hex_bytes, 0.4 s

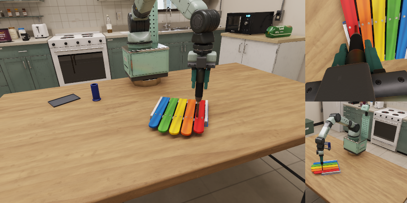R 170 254 666, 0 100 0, -96 -1 27, 34. Camera 431, -2 43 90, 100 4 0

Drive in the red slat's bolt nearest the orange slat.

8087F080A800800800BE0
